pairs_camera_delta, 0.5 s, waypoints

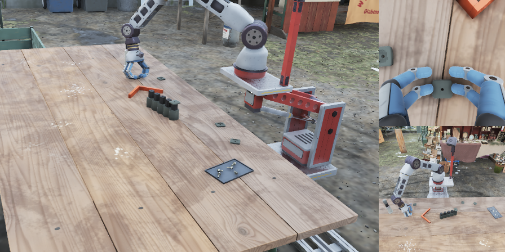R -273 -250 2253, 12 98 18, -81 20 -55, 29, tips 18 -24 129, 18 20 129, -18 25 130, -18 -25 130. Base. Camera 1544, 7 -90 -44

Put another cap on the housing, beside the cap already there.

position x=+0 y=-7 z=-3 rotation rx=-0.1 ry=+0.0 rz=-0.1 grip=-4 thumb thumb_x=+0 thumb_y=+2 thumb_z=+0 index index_x=+0 index_y=-2 index_z=-1 middle middle_x=+0 middle_y=-6 middle_z=-2 ring ring_x=+0 ring_y=+5 ring_z=-2 | base forward=+0 left=+0 turn_left=+0.0
